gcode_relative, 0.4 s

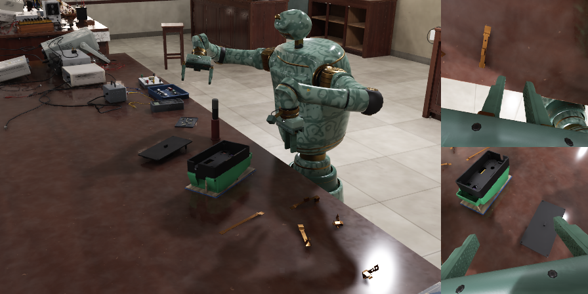R 524 -186 308, 38 66 -64, 91 -37 16, 110. L 427 449 194, -10 0 -100, 0 -100 0, 28. Base. Camera 1318 1799 843, -39 -84 -37, -91 42 -1

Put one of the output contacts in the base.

T1 G91 G1 X-0.5 Y-0.1 Z-0.4
T2 G91 G1 X-9.0 Y45.1 Z-51.5 A-0.2 B2.4 C-0.6 S24.0
